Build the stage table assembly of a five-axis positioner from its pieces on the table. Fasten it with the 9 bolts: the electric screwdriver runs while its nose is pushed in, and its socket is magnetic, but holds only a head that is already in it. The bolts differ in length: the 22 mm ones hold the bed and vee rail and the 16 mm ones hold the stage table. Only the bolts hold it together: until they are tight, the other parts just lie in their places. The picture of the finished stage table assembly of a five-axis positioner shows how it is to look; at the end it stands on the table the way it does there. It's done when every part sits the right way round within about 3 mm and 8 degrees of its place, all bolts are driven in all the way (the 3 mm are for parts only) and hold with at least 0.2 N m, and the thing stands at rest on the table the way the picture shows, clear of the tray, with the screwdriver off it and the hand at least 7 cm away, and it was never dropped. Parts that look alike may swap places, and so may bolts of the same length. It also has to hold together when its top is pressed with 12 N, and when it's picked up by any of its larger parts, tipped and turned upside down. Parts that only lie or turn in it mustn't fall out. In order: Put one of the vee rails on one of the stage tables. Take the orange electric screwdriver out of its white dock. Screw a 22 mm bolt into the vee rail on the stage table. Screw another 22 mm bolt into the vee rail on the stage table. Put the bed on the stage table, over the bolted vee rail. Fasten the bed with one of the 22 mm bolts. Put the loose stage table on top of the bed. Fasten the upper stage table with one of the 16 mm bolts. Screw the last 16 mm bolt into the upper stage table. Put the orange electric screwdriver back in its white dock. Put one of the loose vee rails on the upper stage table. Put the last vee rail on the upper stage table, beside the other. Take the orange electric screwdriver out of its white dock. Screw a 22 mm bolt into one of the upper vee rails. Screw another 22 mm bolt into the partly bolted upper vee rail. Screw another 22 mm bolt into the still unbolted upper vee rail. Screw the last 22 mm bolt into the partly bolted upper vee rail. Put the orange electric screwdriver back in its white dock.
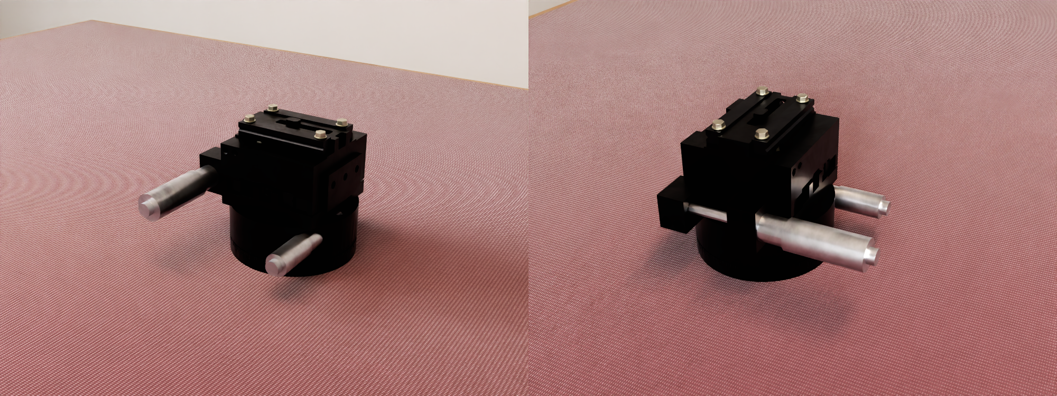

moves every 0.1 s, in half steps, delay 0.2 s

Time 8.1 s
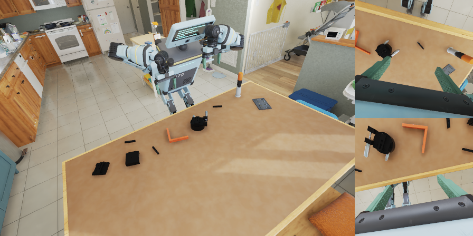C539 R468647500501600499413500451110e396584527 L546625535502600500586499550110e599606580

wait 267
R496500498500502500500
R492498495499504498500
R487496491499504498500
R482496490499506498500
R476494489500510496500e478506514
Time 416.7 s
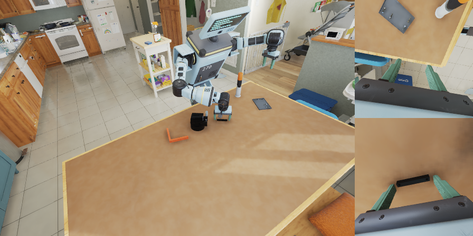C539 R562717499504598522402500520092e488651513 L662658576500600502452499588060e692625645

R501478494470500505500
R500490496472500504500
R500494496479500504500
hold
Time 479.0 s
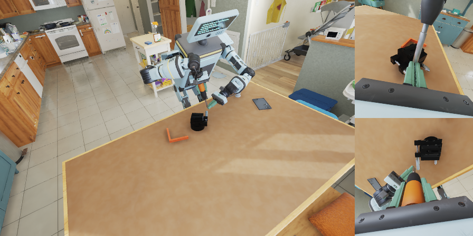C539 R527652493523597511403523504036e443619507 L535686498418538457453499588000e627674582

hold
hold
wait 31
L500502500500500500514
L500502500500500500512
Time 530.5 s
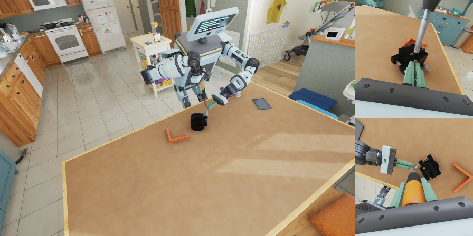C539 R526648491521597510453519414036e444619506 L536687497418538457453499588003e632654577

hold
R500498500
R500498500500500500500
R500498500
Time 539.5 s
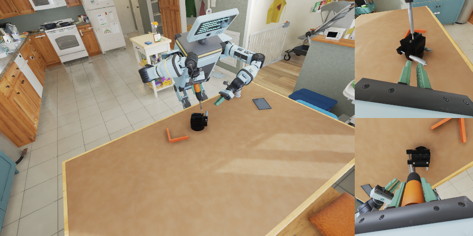C539 R516649488512599505401511503036e440617509 L552686506424551459473532591015e645647585

R485514495 L572518534467538457500
L571514533468540458500
L569514537468542458500
L567516538470546460500e526484536
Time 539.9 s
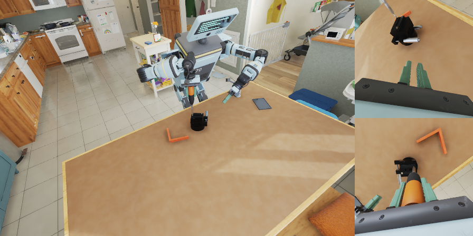C539 R507652484500600499400500503036e437617510 L568689514433564463513559579015e653643593

L570518538472548461500
L572518534475548461505
L569516534475548461500
L567516533476550463500
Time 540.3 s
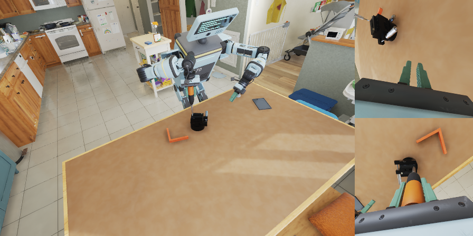C539 R507652484500600499400500503036e437617510 L583693522443575468556565552015e659640601

L567516533480552465497e516486528
L568516532480556465500
L567516533483556466500
L565514534484556468500
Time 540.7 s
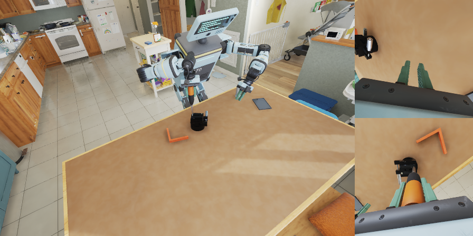C539 R507652484500600499400500503036e437617510 L598696529454585474585550513017e663638609

L563516535487558468500e509488525
L562518534489558469500
L563520531490560470500
R500500500 L562522529494560473500
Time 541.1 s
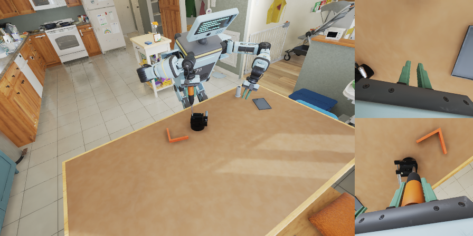C539 R507652484500600499400500503036e437617510 L613700537466592480591527468017e665636615

L561520528495560474500e506492513
L558518527497562473500
L555516526498564475500
L551516524501562476500
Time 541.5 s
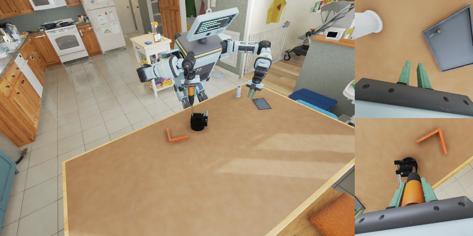C539 R507652484500600499400500503036e437617510 L627705544478597487570506429017e667635619

L544520524503560479500e500494500
L534518519505556482500
L522516512505544485500
L510512505503530491500
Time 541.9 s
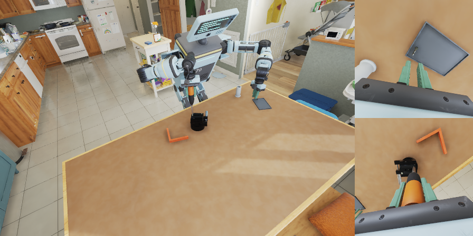C539 R507652484500600499400500503036e437618510 L638708549492600495530497405017e667634621

L504506502502514496500
L503502501501504497500
hold
hold
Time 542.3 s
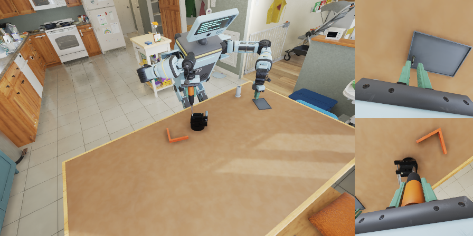C539 R507652484500600499400500503036e437618510 L641711551498600499506499400017e667634620

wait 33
R497498499
R497500499
R497502499
R500504500
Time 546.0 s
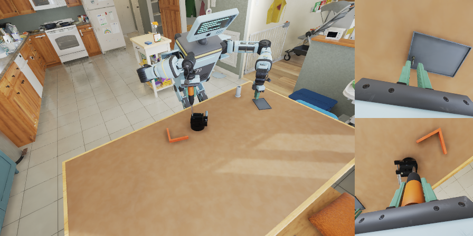C539 R507652484500600499400500503036e437618510 L641711551499600498506499400017e667634620

R500506500
R500504500
R500504500
R500504500
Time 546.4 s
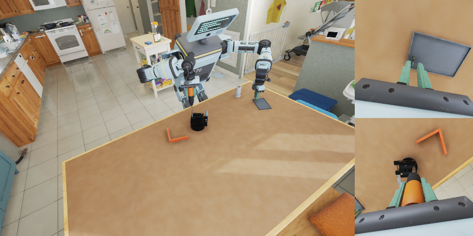C539 R506654484500600499400500503036e437618510 L641711551499600498506499400017e667634620

hold
hold
hold
hold
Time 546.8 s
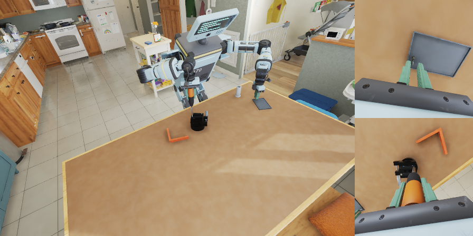C539 R506655484500600499400500503036e436619510 L641711551499600498506499400017e667634620

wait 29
R500500500 L498506501500498500492
R500506500 L498520504500496500500
R498512501 L498526504500496500500
R499512503 L500516500
R501510502 L501508497
R500510500 L502508499
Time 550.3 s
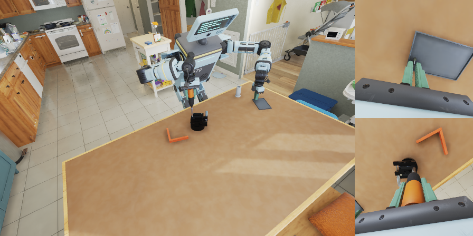C539 R506656484500600499400500503036e436619510 L641715551499600499508499400008e667636619

R500512500 L500508500
hold
hold
L499500498500500500492
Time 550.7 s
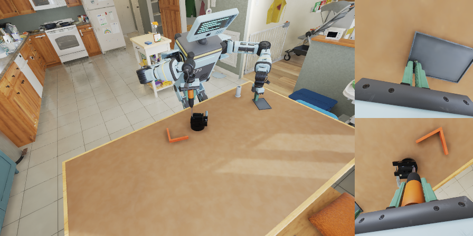C539 R506658484500600499400500503036e436620510 L641716551499600498508498400008e667637619

R502508499
hold
R499508498
R499508498
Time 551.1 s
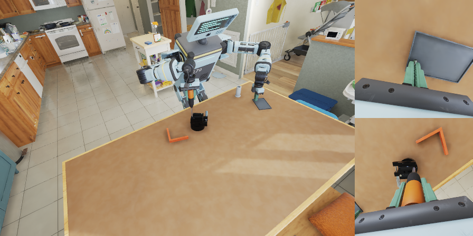C539 R506658484500600498400500503036e436620510 L641716551499600498508498400003e667637619

R500508500
hold
hold
R500508500
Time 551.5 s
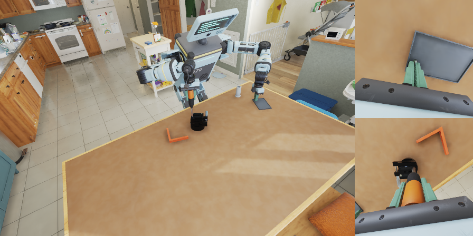C539 R506658484501600499400501503036e436620510 L641716551499600498508498400003e667637619

hold
L500498500
L496484498499496503500
L490470492498490504500
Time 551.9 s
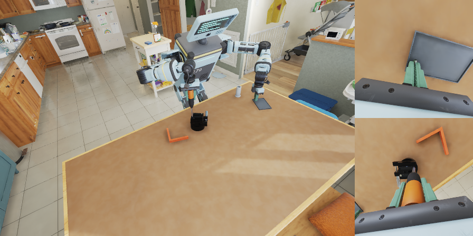C539 R506658484500600499400500503036e436620510 L641716551499600498508498400003e667637619

L481470486497480507500e500484496
R500508500e498496501 L471480485498470508500
L468484483498466511500
L464486481497464514500
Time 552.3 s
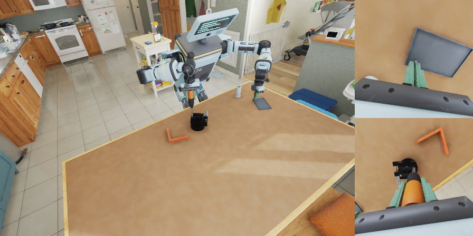C539 R506658484500600499400500503036e436620510 L639711549496600497516497401003e667635619

R500510500 L462488482497464514500
L461486480499464513500
R498508501 L459488481499464513500
L460488478499466513500
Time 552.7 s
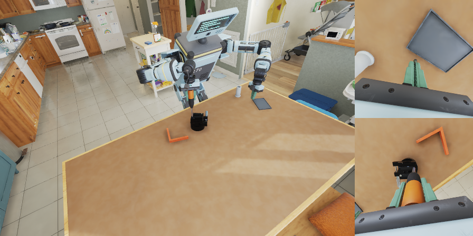C539 R506658484500600499400500503036e436620510 L631708546489599493543498410003e666634617

L460490478500466514500
L458490479503466515500
R500508500 L459490481503466515500
L460490478503466515500
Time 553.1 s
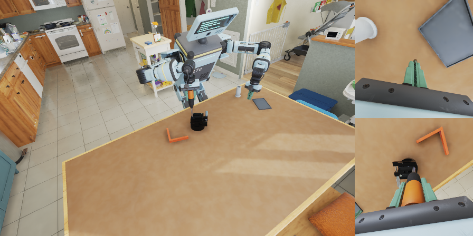C539 R506658484501600499400501503036e435620510 L622705541481598488566503425003e665636614

L460490478503466515500
L459490481503466515500
L459488481504466517500e495498484
L461488480505466516500
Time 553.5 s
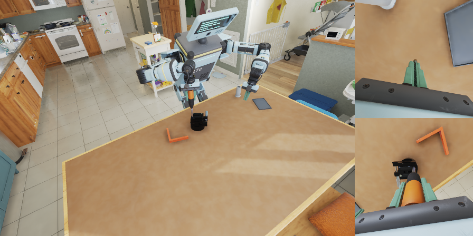C539 R506659484501600499400501503036e435620510 L613703537474595485582513445003e663637610

R500508500 L460488478506468517500
L458488479506468517500
L461492480506468517500
L461490480506468517500
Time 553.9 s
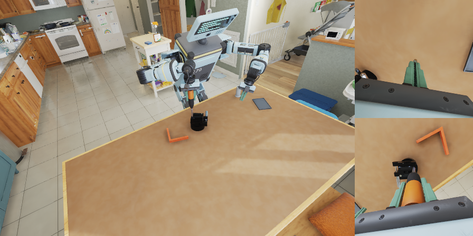C539 R506659484501600499400501503036e436620510 L604700532467592480591526468003e662637607

L463490479507468519500
R500508500 L463490479510468520500
L462492482510468520500
R500508500 L462494482510470520500e489502483
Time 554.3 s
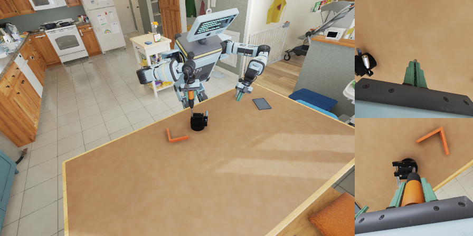C539 R506659484500600499400501503036e436620510 L595698528460589476592540493003e660639603

L462494482510470520500
R500508500 L463492479510470520500
L461492480511472521500
R500508500 L460490478513472520500
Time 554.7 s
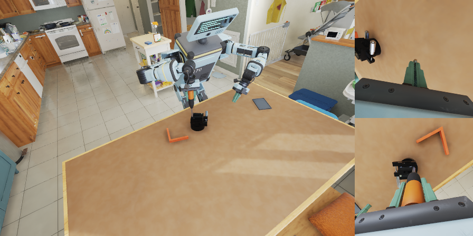C539 R506659484500600499400500503036e436620510 L587696524453584473583552518003e658640600

L458490479513472520500
L462490477513472520500
R498508501 L463492479514472522500
L463492479514472522500e484504482
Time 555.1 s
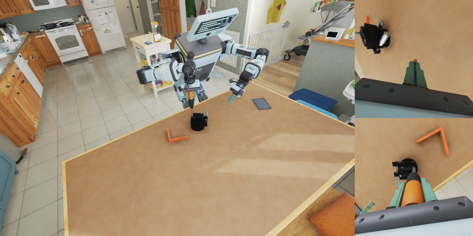C539 R506659484500600499400500503036e436620510 L577694519446579470568561541003e654643595

R500508500 L461492480514474522500
L461492480517474522500
L459494481518476524500
L461492480517476522500
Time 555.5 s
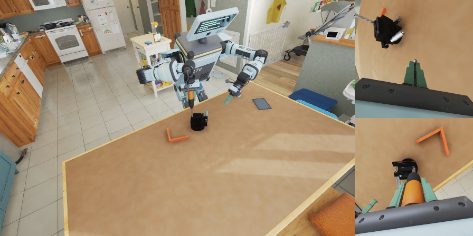C539 R506659484501600499400501503036e435620510 L569692514440573467546565560003e651644591

L461492480517476522500
L463490479518476524500e484504482
L464492481518478524500
L466492481518478524500
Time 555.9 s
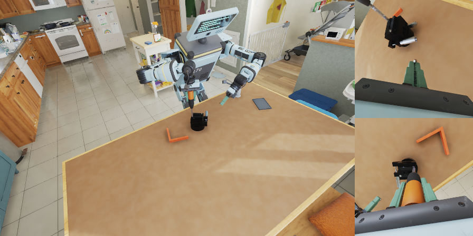C539 R506659484501600499400501503036e435620510 L560691510435567465522562575003e647647587

L465492482518478524500
L464494481520480523500
L464494481521480525500
L465494482521480525500
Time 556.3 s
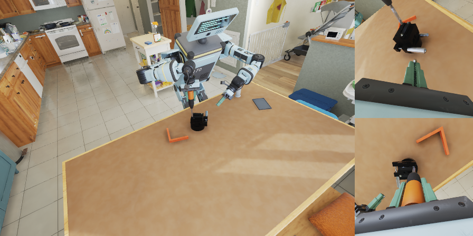C539 R506659484501600499400501503036e435620510 L552689506429559462497552585003e643649584

L469494482521480525500
L468496483521482525500
L469496482521484525500
L469496485522484526500e479512490
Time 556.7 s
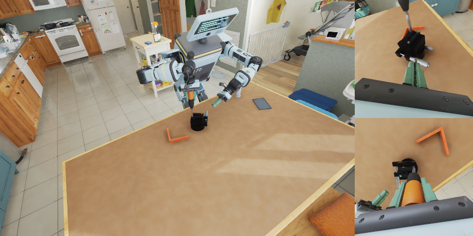C539 R506659484501600499400501503036e435620510 L545688502424552460476534591003e638652581

L472498487522484526500
L475500487521486525500
L484500489517488520500
L490500495511492514500
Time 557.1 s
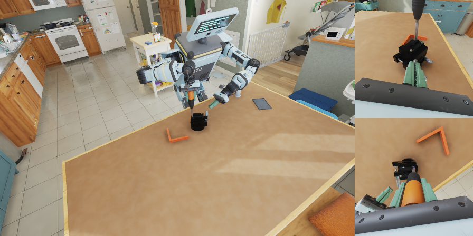C539 R506659484501600499400501503036e435620510 L538687499420543458460513591003e633656578

L497500495507496507500
L499500498
hold
hold
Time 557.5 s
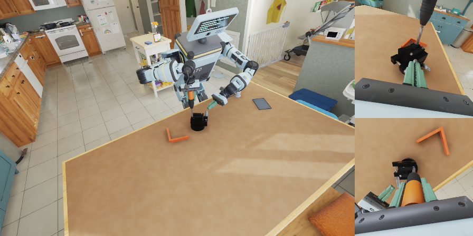C539 R506659484501600499400501503036e435620510 L536687497418538457453499588003e631659578

hold
R500506500
R500494500
R501482502500498500500
R509480503502484499500
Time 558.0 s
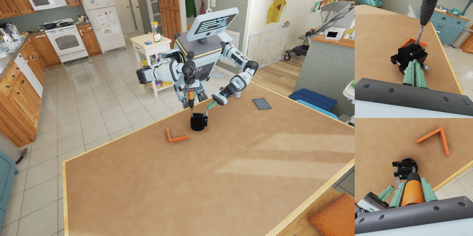C539 R506659484501600499400501503036e435620510 L536687497418538457453499588003e631659578

R520478509503468493500
R531478511503454491500
R535478513502444489500
R540478515502438484500e515492493
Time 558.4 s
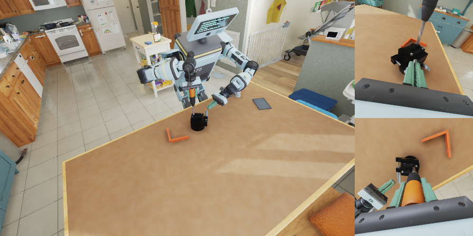C539 R509655485504600500401504486036e437619510 L536687497418539457453499588003e631659578

R541478516501436483500
R541476516499438484500
R539480516497438485500
R538482514496438483500
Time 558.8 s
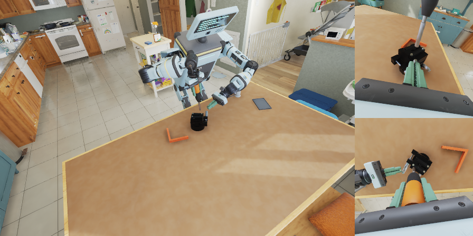C539 R518651488513599505420514442036e440618508 L536687497418539457453499588003e630658579

R535490513496442483500
R525496510495454484500e506502498
R513502506495470489500
R507502503498484494500
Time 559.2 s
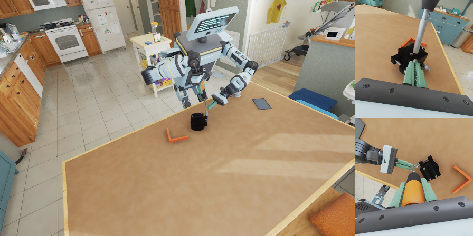C539 R526648491522597511455520413036e445619506 L536687497418539457453499588003e630659579

hold
hold
hold
hold
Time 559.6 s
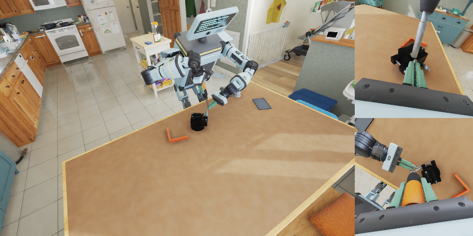C539 R528648492524596512466520408036e445620506 L536687497418539457453499588003e630659578

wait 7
R498500501
R494510506
R492516510
R494512506
R501504502500504500500
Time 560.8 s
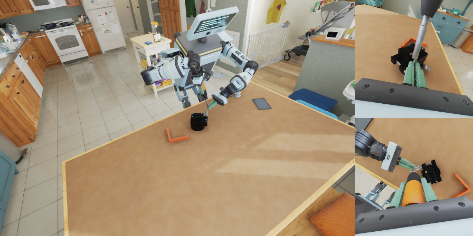C539 R527650493524596512465520408036e444620506 L536687497418539457453499588003e630659578

R503500501503508501500
R503500501504514502500
R501498502504518502500 L500496500
R501498502506522501500
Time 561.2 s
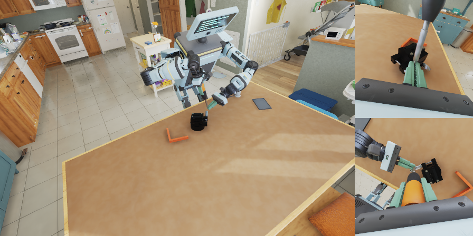C539 R527651493524596512461521410036e443621506 L536687497418539457453498588003e630659578

R498500501507528503500
R500500500508532505500
R500500500509534503500
R500500500509534503500
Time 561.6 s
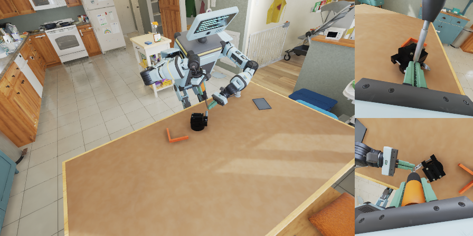C539 R527651493524596511444523420036e443621506 L536687497418539458453499588003e631658578

R500500500508534505500
R501500502508534505500e500492500
R500500500508534505500
R500500500508534505500
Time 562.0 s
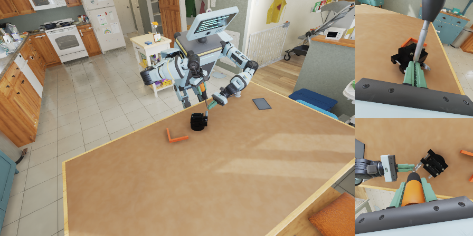C539 R527651493524596511425526439036e443621507 L536687497418539458453499588003e631658578

R500502500508534505500
R500500500508534505500
R501500502508534505500
R501500502508534505500
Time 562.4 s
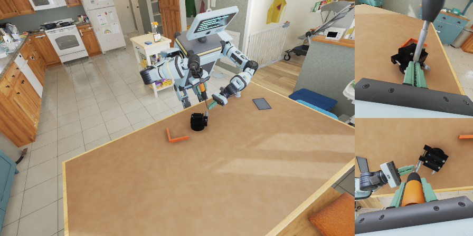C539 R527651493524597511411526463036e443620507 L536687497418539457453499588003e630658579

R500498500508532505500e498492501
R500498500509532503500
R500500500508530505500
R498502501507524503500
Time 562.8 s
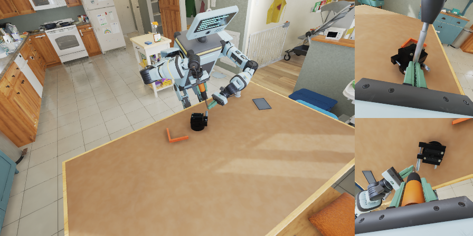C539 R527651493523597511404525489036e443619507 L536686497418538457453499588002e630658579

R498498501504514502500
hold
hold
hold
